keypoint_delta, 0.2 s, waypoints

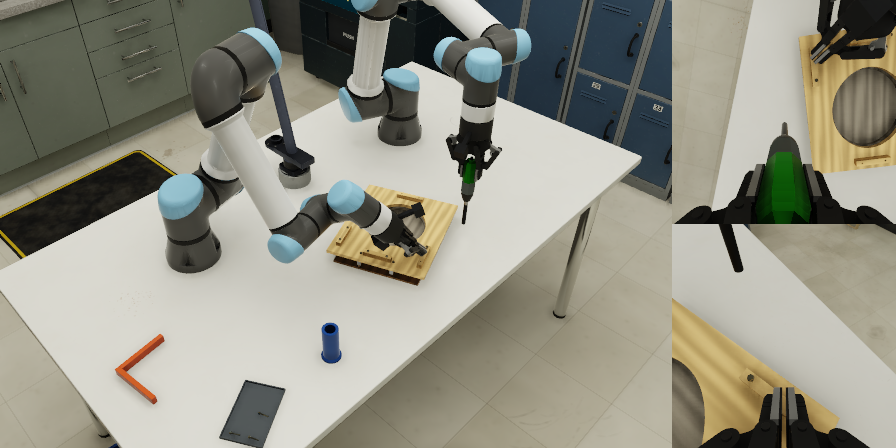R 174 1105 1190, 66 74 15, 21 2 -98, 3. L 298 919 1265, 0 100 -2, -85 1 52, 30. Camera 1202, -2 65 76, 100 3 0

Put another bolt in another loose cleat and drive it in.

R497508480498494523506493516 L478501491510500494490501507
